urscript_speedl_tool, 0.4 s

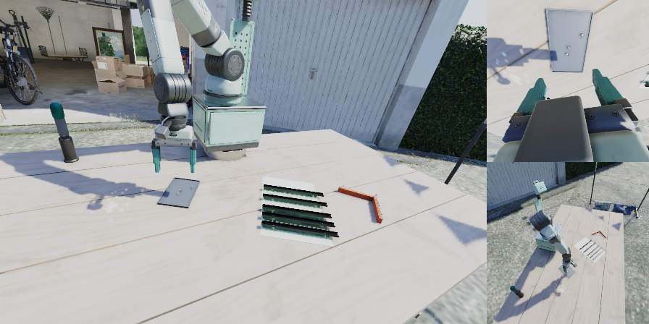R -165 340 564, 2 100 -8, 99 0 15, 88. Camera 451, 5 47 88, 99 -11 0

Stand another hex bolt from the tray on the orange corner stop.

speedl(in_tool([-0.008, -0.014, 0.012, 0.01, 0.18, 0.11]), a=5)
rq_move(10)
